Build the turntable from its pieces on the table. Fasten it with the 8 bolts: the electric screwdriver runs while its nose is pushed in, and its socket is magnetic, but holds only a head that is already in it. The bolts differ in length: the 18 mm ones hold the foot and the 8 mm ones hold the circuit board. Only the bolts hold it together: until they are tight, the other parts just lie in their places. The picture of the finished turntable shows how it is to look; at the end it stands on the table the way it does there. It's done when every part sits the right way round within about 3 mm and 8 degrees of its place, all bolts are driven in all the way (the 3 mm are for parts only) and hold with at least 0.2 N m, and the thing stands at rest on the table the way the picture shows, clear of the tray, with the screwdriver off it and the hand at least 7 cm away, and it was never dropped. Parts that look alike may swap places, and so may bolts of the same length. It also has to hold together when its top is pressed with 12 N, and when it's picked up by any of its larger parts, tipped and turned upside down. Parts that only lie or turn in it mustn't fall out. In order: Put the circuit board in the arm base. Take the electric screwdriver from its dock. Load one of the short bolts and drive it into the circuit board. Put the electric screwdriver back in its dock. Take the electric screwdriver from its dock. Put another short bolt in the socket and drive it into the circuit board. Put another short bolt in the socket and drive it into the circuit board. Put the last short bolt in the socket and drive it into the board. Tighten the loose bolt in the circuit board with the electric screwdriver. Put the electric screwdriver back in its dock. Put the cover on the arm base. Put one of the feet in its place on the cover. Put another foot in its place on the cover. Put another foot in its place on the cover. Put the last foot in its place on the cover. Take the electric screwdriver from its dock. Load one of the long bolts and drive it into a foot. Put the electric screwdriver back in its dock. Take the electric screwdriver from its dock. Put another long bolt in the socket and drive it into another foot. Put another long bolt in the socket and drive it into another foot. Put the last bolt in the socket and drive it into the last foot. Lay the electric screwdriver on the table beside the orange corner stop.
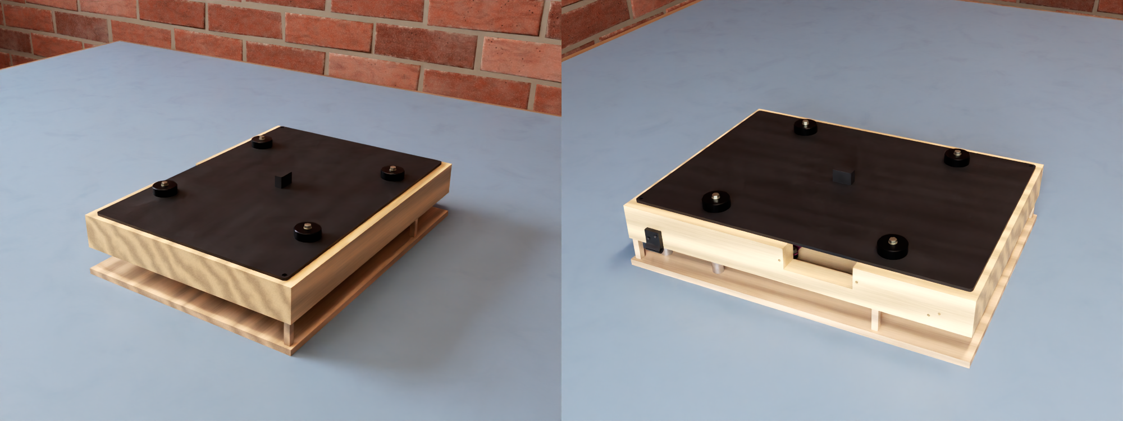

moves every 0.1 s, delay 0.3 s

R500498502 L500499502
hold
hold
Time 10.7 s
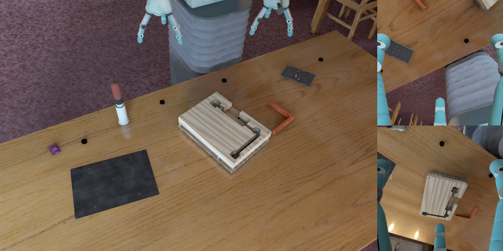C550 R481652487500600500589500545142t500418647i571541647m429541647e430581535 L583658509500600500410500455142t500582647i571459647m429459647e635608557

hold
R501499501
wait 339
R499499503
R497499503500500499500
R494499504
R491499505501499498500
R488500506501499497500
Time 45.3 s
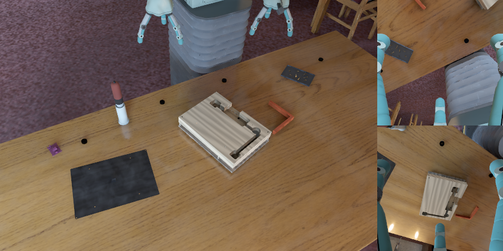C550 R481652487500600500589500545142t500418647i571541647m429541647e430582535 L583658509500600500410500455142t500582647i571459647m429459647e635608557

R485501507501499496500e486508508
R484502508501498495500
R482503510502498494500
R482505511503497493500e480517512
R482507512503496492500
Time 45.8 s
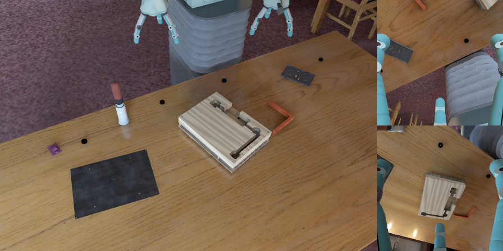C550 R477653489504600501589496546142t500418647i571541647m429541647e425584538 L583658509500600500410500455142t500582647i571459647m429459647e635608557

R483509513503495491500
R484511515503493489500
R486514516503492488500
R489516516503490487500
R494518516503489486500
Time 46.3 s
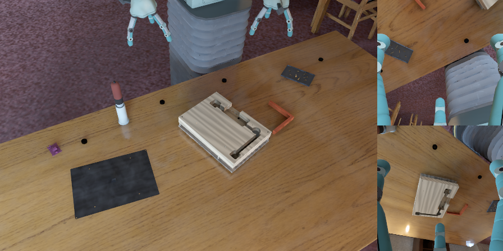C550 R470656493515599505585484550142t500418647i571541647m429541647e416591543 L583658509500600500410500455142t500582647i571459647m429459647e635608557

R498519517503487485500e480537503 L501499501
R503521517503485485500e482541499
R508521517503483484500e484545495
R513521517502481483500e487547491
R518520517501479482500e491547487
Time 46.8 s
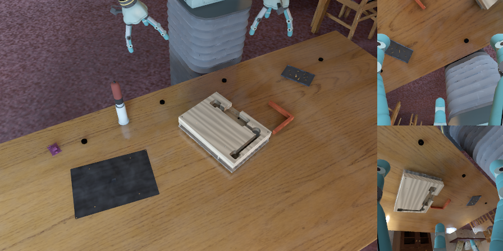C550 R467663499533594513572467561142t500418647i571541647m429541647e406605548 L583658509500600500410500455142t500582647i571459647m429459647e635608557

R522518516500477482500e494546482
R526516516500475483500e499545477
R529513515499473483500e504542473
R532512515497472484500
R533509515496471484500e511535467
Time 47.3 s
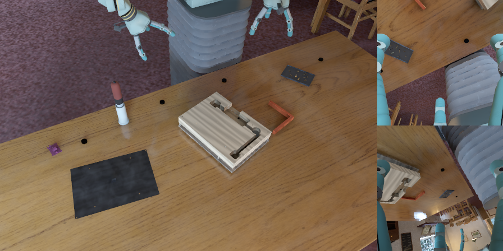C550 R473671506549583527542451576142t500418647i571541647m429541647e401623546 L583658509500600500410500455142t500582647i571459647m429459647e635608557

R533505514494470485500
R532502513493469486500
R530501511491468488500e521517462
R528500509490469490500e523509462
R526498507489470492500e525501463 Le500499498
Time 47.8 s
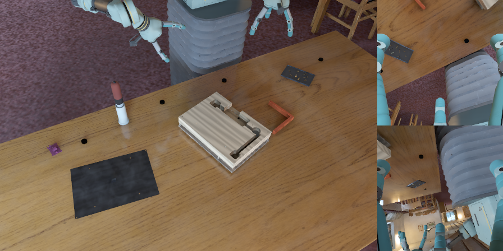C550 R486675512552574544498450587142t500418647i571541647m429541647e403638535 L583658509500600500410500455142t500582647i571459647m429459647e635608557

R523498504488472495500e526495465
R521497500487474498500e527491465
R520491495484474501500e530481464 Le498502500
R518493489483479504500e530476467
R513495483484486507500e527475474
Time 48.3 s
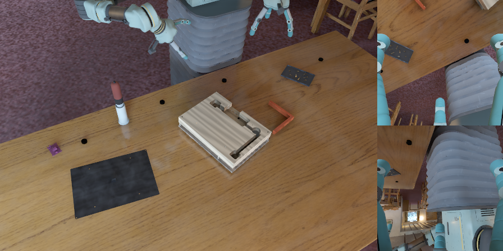C550 R495677515542574553459463583142t500418647i571541647m429541647e411643522 L584659509500600500410500456142t500582647i571459647m429459647e635608557

R510491477483492509500e525471478
R508491473483496510500e523470482
R506490470483500511500
R504489468483502511500e521470489
R503487468483505511500
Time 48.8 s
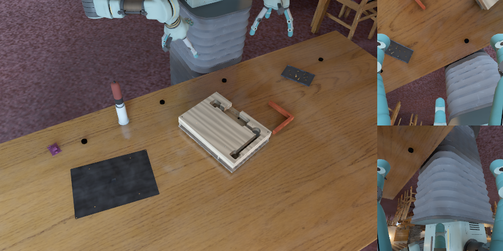C550 R501675508523587543441477577142t500418647i571541647m429541647e422634510 L584658509500600500411500455142t500582647i571459647m429459647e635608557

R501485469483506511500e517469495
R500483472484506510500
R498483474486506509500e513472498
R498484477487506507500
R498485480488506506500
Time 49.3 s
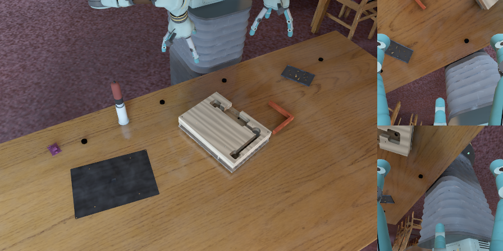C550 R501671494511597521447487584142t500418647i571541647m429541647e429623506 L583658509500600500411500455142t500582647i571459647m429459647e635608557

R498486484490505505500e509483501
R498488488492504505500
R498490491494503504500
R499493495
hold
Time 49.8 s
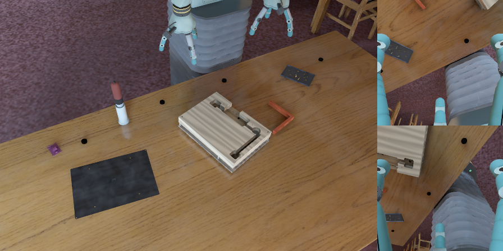C550 R500665484502600504455497589142t500418647i571541647m429541647e433614506 L583658509500600500410500455142t500582647i571459647m429459647e635608557

R500498500499500500500
hold
hold
R501498502
hold
hold
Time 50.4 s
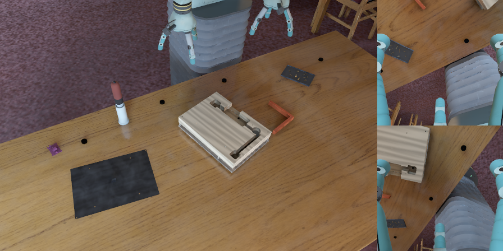C550 R499664482500600500457500590142t500418647i571541647m429541647e434611506 L583658509500600500410500455142t500582647i571459647m429459647e635608557

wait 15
B500499500
B501491500
B502479500
B503465500
L494499498 B504454500
B505446500
B506442500
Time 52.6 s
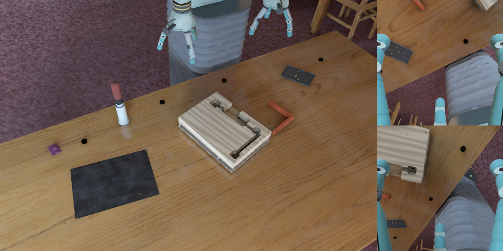C550 R498663481499600499457500590142t500418647i571541647m429541647e431611504 L582658508499600499411499455142t500582647i571459647m429459647e632608555

B506441500
B505445500
B504453500
B503464499
B502476499
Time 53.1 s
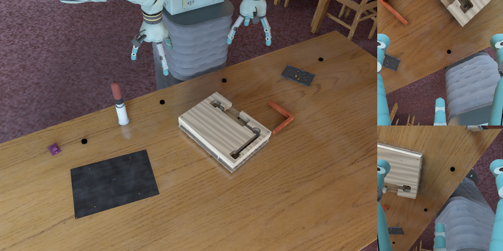C550 R474664466500600500457500590142t500418647i571541647m429541647e409611491 L558658493500600500410500455142t500582647i571459647m429459647e610608541

hold
hold
hold
hold
hold
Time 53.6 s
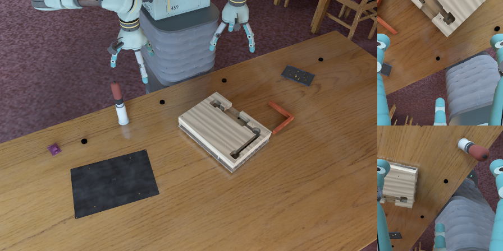C550 R460664458500600500457500590142t500418647i571541647m429541647e395611482 L544658485500600500410500456142t500582647i571459647m429459647e597608533

hold
hold
hold
hold
hold
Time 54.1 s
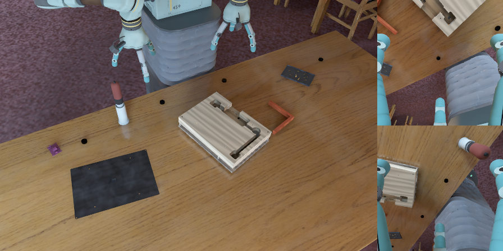C550 R461664458500600500457500590142t500418647i571541647m429541647e395611483 L545658485500600500410500456142t500582647i571459647m429459647e596608533

hold
hold
hold
hold
hold
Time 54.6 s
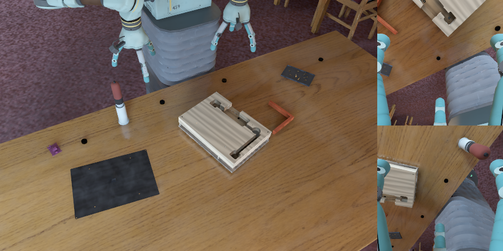C550 R461663458500600500457500590142t500418647i571541647m429541647e395611482 L545658485500600500410500456142t500582647i571459647m429459647e596608533

R499500501500501500500t500506500i495497500m505497500
R491506499500504500500t500512500i490494500m510494500
R480513495500508500500t500511500i490494500m510494500
R466521490500514500500t500509499i491495499m509495499
R456528487500518500500t500506500i491495500m509495500
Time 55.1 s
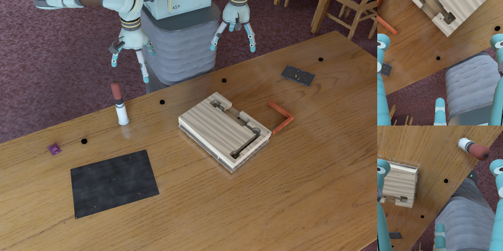C550 R461664458500600500457500590142t500419647i570540647m430540647e395611482 L545658485500600500410500456142t500582647i571459647m429459647e596608533

R449534484500522500500t500505500i490495500m510495500
R446538484500523501500t500506500i490494500m510494500
R444539483499524501500t500507500i490494500m510494500
R442540483499524501500t500508500i490494500m510494500
R442539483499524501500t500508500i490494500m510494500
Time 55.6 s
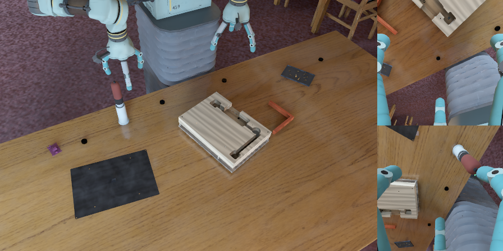C550 R448672454500600500474500597111t500434647i554531647m446531647e386620487 L544658485500600500410500456142t500582647i571459647m429459647e596608533

R441540484500525501500t500508500i490494500m510494500
R441539483500525501500t500508500i490494500m510494500
R441540482500525500500t500509500i489494500m511494500
R442540481499524500500t500510500i489494500m511494500
R443541481499524501500t500512500i489494500m511494500
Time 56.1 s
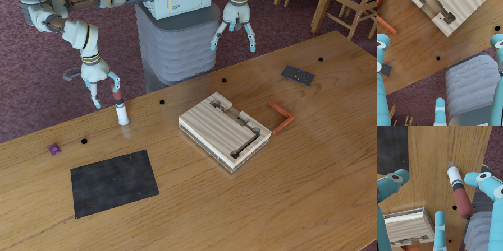C550 R425689446500600500508500600081t500446647i539523647m460523647e375634495 L545658485500600500410500456142t500582647i571459647m429459647e596608533

R444541480499524501500t500512500i489494500m511494500
R444540480499524501500t500512500i489494500m511494500
R444539481499524501500t500512500i495497500m505497500
R445537483499523501500t500512500i495497500m505497500
R450533485499521501500t500512500
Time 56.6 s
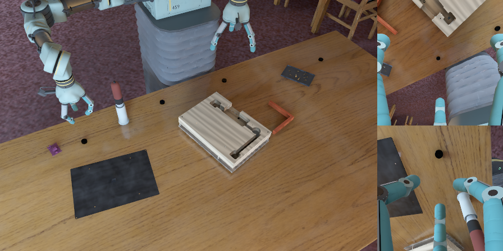C550 R401706438500600501541499591047t500461647i524514647m476514647e370641501 L545658485500600500410500456142t500582647i571459647m429459647e596608533

R456529487499519501500t500504498i491495496m509495496
R463524489499516501500t500511494i483490490m518490490
R469520492499513500500t500503500i501500500m499500500
R477515494499510500500
R483510496499507500500
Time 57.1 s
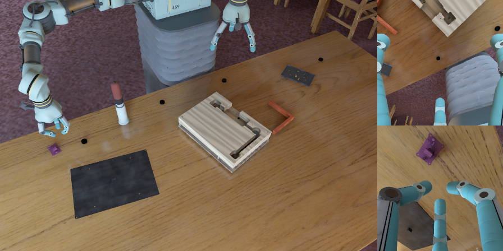C550 R380722430500600501567500574022t500478647i516509647m484509647e372642498 L544658485500600500410500456142t500582647i571459647m429459647e596608533

Rt500499501
hold
R500498501
hold
hold
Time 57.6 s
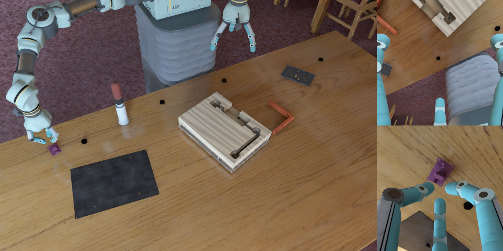C550 R370729427500600500577500564020t500481646i516509646m484509646e376644493 L545658485500600500410500456142t500582647i571459647m429459647e596608533

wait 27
R501504502
R501512501
R501520500
R501525500
R501525500
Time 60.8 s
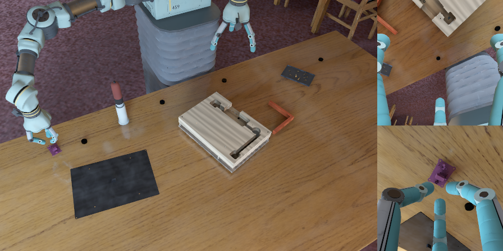C550 R370729427500600500577500564021t500481646i516509646m484509646e376644493 L545658485500600500410500456142t500582647i571459647m429459647e596608533

R501522501
R500517501
R500513501
R500508501
R500504502
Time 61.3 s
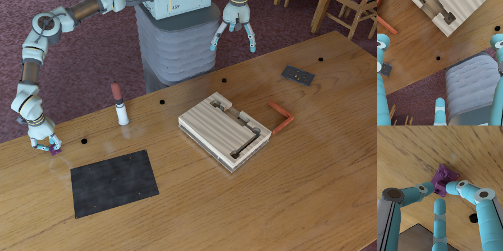C550 R370740426500600500577500564021t500481646i516509646m484509646e379647489 L545658485500600500410500456142t500582647i571459647m429459647e596608533

hold
hold
hold
hold
Rm500501500
hold
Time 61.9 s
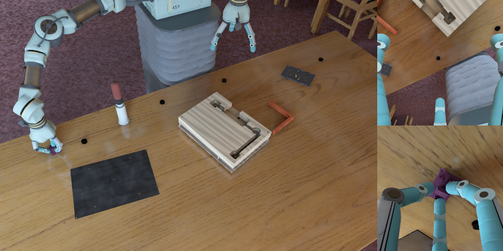C550 R370743426500600500577500564021t500481646i516509646m484509646e381649488 L545658485500600500410500456142t500582647i571459647m429459647e596608533

hold
Rt500505500i496498500m504498500
R501499502
R501501501t500505500i496498500
Rt500505500i496498500m504498500
Rt500505500i496498500m504498500
Rt500501500i499500500m499500501
Rt500503498i495497497m503498498
Rt500506496i490495494m507495495
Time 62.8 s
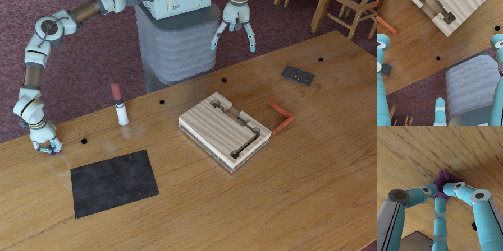C550 R370743426500600500577500564011t500487647i513507647m489507646e381650488 L545658485500600500410500456142t500582647i571459647m429459647e596608533

hold
Ri491495495m507496496
R501498501500499500500m507497497
hold
Ri491494495m507498497
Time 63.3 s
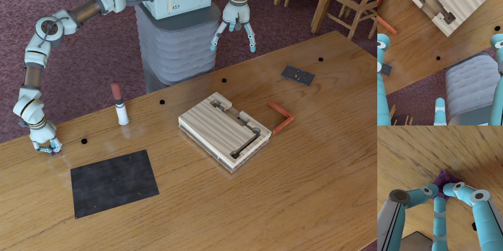C550 R370744426500600500577500564009t500488646i512507647m489506645e381650487 L545658485500600500410500456142t500582647i571459647m429459647e596608533

hold
Ri492494495
Rt500505498
Ri491494495
hold
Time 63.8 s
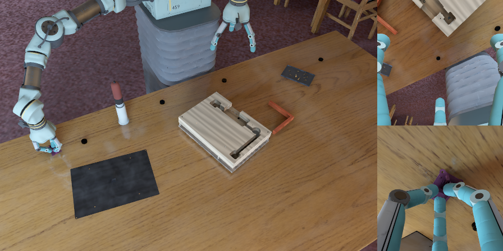C550 R370744426500600501576500565009t500488646i512507647m489506646e382650487 L545658485500600500410500456142t500582647i571459647m429459647e596608533

hold
R501493502m507498497 L503500503
R501486502 L506501505
R501479502 L509502507
R501475502i493497497m507497497 L512502510
R501473502 L515503512
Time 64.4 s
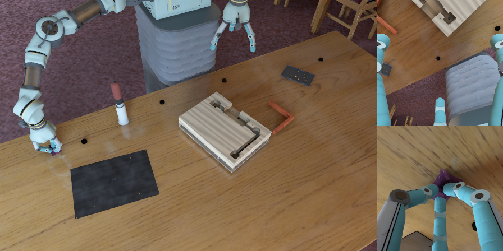C550 R370743426500600501576500565009t500489646i512507647m489507646e381650487 L545658485500600500410500456142t500582647i571459647m429459647e596608533

R501473502 L517503513
R502472502 L519503514
R504471502 L521503515
R511469503 L523504517
R519468505i492498496 L525504518
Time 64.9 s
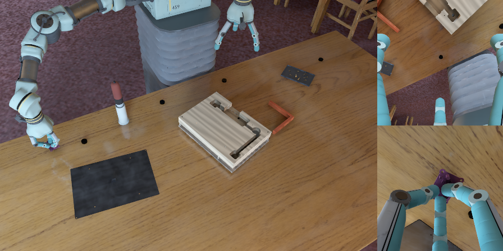C550 R370735426500600500576500565006t500490646i510505646m491506645e378646490 L549660488500600499410500456142t500582647i571459647m429459647e601609536

R532474507499500500500 L527505519
R544482508499500499500 L527506520
R553491509499500499500 L527507519
R557496509499500498500 L527507518
R559498510 L527506518
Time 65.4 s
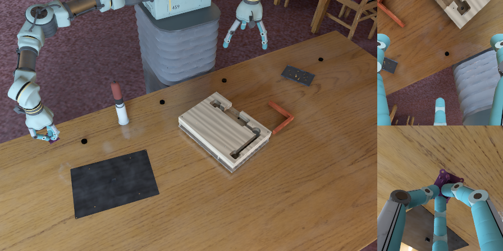C550 R375724427500600500576500564005t500490646i510505646m490506645e374643495 L558662494500600499410500456142t500582647i571459647m429459647e609611544

R559500510498500498500 L526506518
R560499511 L525506519
R560498511498499498500 L525506519
R560497511 L526507519
R560498511498499498500 L526507519
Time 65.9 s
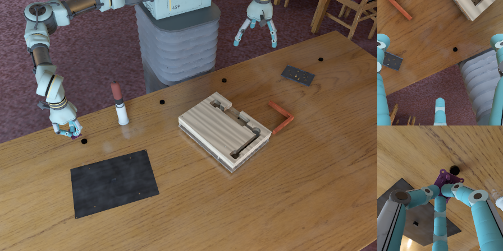C550 R395722429501600499576500564005t500490646i510505646m490506645e374642495 L568665501500600500410500456142t500582647i571459647m429459647e617613553

R560497510 L526507519
R559497510498500498500e520494478 L525507519
R558497510 L525506519e513509525
R559497511499500498500e526493476 L526506519
R559498511499499498500 L526506520
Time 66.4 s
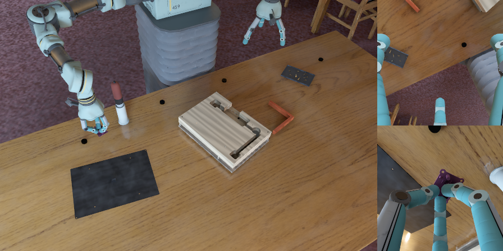C550 R421722433503600496576501565005t500490646i510505646m490506645e378641490 L579668508500600499410500456142t500582647i571459647m429459647e623616564

R559497510498499498500 L527505519
R559496510m507497496 L526505519
R560498511498500498500 L526506518
R560498511t500503499i492498496 L525506519
R559498510499500498500 L525506519
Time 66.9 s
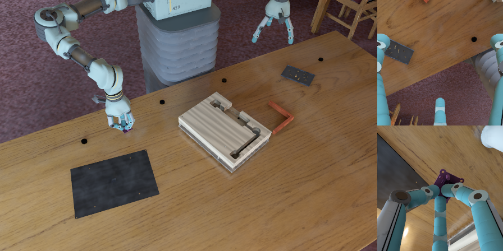C550 R445721437505600494576500565005t500490646i510505646m490506645e388639481 L590671515500600499410499456142t500582647i571459647m429459647e628619574

R559497509498499498500 L526506519
R559498510 L527506519
R560498510498499498500e549499478 L528506519
R560499510 L528506518e504507525
R559499510498500498500 L527507518
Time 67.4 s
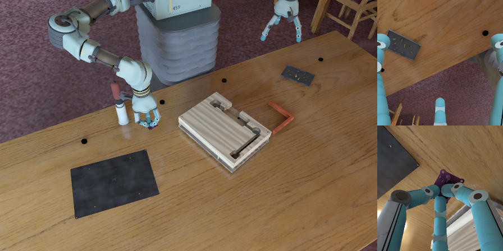C550 R469721440507599492576500566005t500490646i510505646m490506645e402639471 L600674522500600499410499456142t500582647i571459647m429459647e632622586

R558498510 L526506518
R558499510498500498500 L524506518
R558499510 L522506518
R558498510498499498500 L521505517
R558499510 L521505516
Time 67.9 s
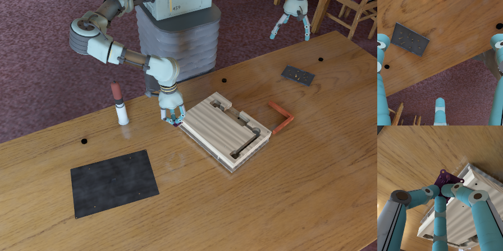C550 R494721444509599489575500566005t500490646i510505646m490506645e422638463 L612677529500600499410499456142t500582647i571459647m429459647e633625596

R559499509498499498500 L521505515
R560499509498500498500 L519504514
R560498510498500498500 L518504513
R559497511498500498500 L516503512
R557497511 L514502511
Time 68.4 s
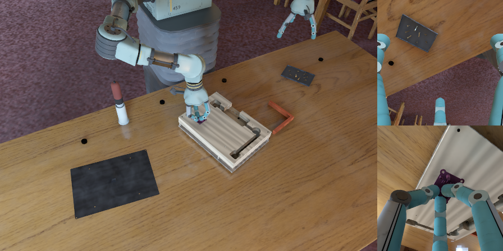C550 R518721447511599488574500567005t500490646i510505646m490506645e443640460 L621679536500600499410499456142t500582647i571459647m429459647e634628605

R556498510498500498500m507496496 L513502510
R554499510 L511502509
R551499509498499498500 L509502508
R543502508 L507501507
R533505506m508497496 L506500507
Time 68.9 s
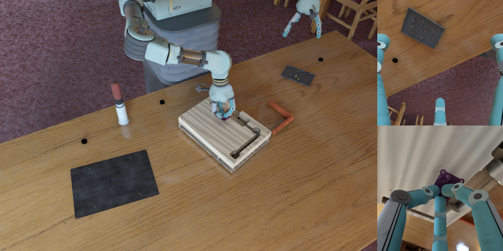C550 R542720451513598485575500567005t500490646i510505646m490506645e465642462 L628681541500600499410499456142t500582647i571459647m429459647e634631611

R520510504 L505500506
R510512503 L504500505
R503510501 L502499504
L501499502
hold
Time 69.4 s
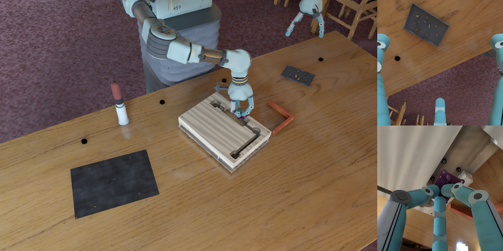C550 R559722454514598484574500567005t500490646i510505646m490506645e481646467 L632683543500600499410499456142t500582647i571459647m429459647e633632614

R498499501
hold
hold
hold
hold
hold
